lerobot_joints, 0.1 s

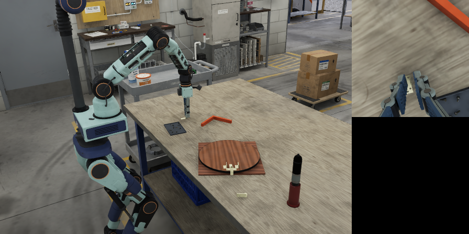R joints 13 51 33 98 -38 44 53, 537 97 796, 0 -1 -100, -24 -97 1, 16. Torso joints 331. Base. Camera -311 -1592 1635, 38 83 -41, 90 -44 -6
{"j1.pos": 13.0, "j2.pos": 50.6, "j3.pos": 33.1, "j4.pos": 97.6, "j5.pos": -37.9, "j6.pos": 43.8, "j7.pos": 52.5, "grip.pos": 11, "t1.pos": 330.8, "forward.pos": 0.0, "left.pos": 0.0, "turn_left.pos": 0.0}

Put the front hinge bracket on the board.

{"j1.pos": 12.8, "j2.pos": 50.8, "j3.pos": 32.9, "j4.pos": 97.7, "j5.pos": -38.0, "j6.pos": 43.4, "j7.pos": 52.7, "grip.pos": 11, "t1.pos": 330.8, "forward.pos": 0.0, "left.pos": 0.0, "turn_left.pos": 0.0}
